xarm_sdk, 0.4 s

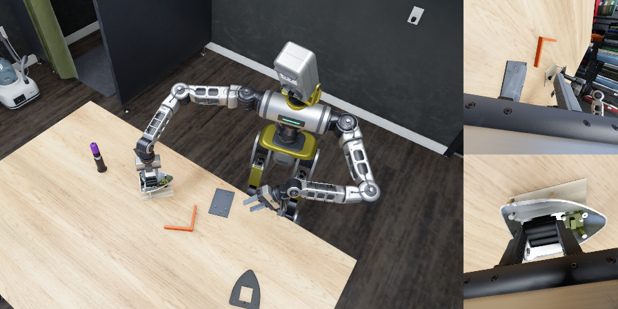R 395 -564 849, 4 1 -100, -55 83 -2, 48. L 438 -59 950, 33 -74 -59, 13 -58 80, 44. Base. Camera 1229 82 2222, -62 -19 -76, -34 94 5
right.set_servo_cartesian([395.5, -563.6, 848.9, -179.0, 2.4, -146.4])
right.set_gripper_position(371)
left.set_servo_cartesian([438.1, -59.2, 950.3, 126.4, -5.4, 19.9])
left.set_gripper_position(344)
base.move(0.0, 0.0, 0.0)

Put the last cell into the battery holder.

right.set_servo_cartesian([395.3, -563.6, 846.5, -179.0, 2.4, -146.4])
right.set_gripper_position(350)
base.move(-0.2, 0.1, 0.0)
